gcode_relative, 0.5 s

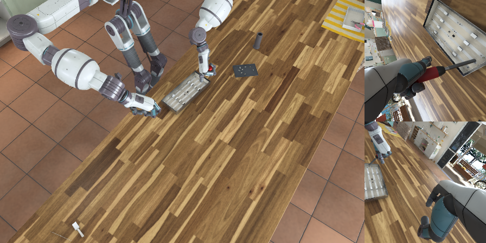R 559 -581 283, 0 0 -100, 86 51 0, 17, tips 25 32 133, 26 85 135, 9 55 93. L 660 -83 166, 66 41 -63, -23 91 35, 0, tips 84 -118 98, 32 -40 84, 7 -40 73. Base. Camera 1125 -1093 1469, -30 42 -86, 82 58 0

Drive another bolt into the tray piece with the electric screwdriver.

T2 G91 G1 X56.9 Y22.9 Z10.2 A1.1 B11.5 C-9.5 S0.0
